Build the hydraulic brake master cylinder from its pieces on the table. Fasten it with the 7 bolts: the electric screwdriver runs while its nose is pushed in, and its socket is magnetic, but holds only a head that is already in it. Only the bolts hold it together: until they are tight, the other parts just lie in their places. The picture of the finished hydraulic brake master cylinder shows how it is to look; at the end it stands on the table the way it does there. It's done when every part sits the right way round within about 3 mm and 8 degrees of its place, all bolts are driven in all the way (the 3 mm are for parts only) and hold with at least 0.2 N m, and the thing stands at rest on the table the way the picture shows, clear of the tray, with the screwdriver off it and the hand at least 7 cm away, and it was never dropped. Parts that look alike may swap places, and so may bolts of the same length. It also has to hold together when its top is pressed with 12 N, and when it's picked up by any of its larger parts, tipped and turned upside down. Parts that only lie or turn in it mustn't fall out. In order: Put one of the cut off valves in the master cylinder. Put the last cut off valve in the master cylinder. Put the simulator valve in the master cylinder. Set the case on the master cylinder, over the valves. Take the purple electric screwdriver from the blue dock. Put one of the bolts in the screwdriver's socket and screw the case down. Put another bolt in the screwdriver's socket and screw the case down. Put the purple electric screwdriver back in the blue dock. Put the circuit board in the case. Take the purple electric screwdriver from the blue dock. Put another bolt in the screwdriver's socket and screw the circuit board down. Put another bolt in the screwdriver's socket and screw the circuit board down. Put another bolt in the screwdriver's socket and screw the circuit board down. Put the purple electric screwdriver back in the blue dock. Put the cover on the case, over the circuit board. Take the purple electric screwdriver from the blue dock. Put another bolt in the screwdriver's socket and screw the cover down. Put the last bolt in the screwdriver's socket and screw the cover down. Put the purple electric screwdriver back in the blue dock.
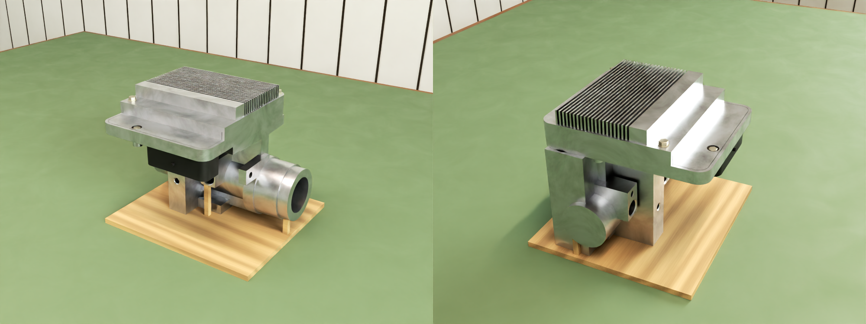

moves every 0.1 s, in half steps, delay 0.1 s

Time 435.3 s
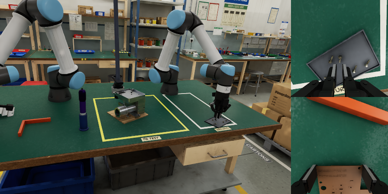C521 R330632449506600504563499422081 L615626515500600500599500513011

R517418485494492504500
R527408475488488503500
R536412468484484505500
R540418462482480507500
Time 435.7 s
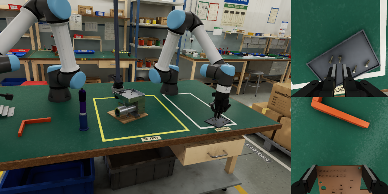C521 R333616446503600499567497426081 L615626515500600500599500513011

R546422460482480507500
R552420465480480505500
R558418471480478505500
R561422477482478505500
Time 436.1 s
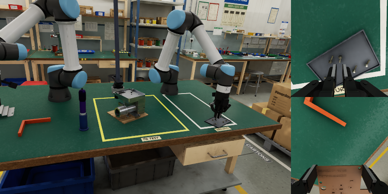C521 R344598438499599485578491438081 L615626515500600500599500513011

R567426481482478505500
R573430486484476505500
R579434492486476503500
R580436496486478503500
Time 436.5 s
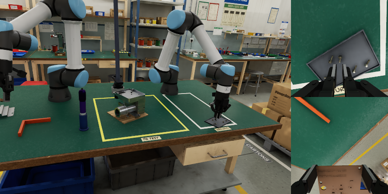C521 R358581434499596471588487454081 L615626515500600500599500513011

R584436502486478503500
R584444510488476501500
R581450516490476499500
R583456520490478499500
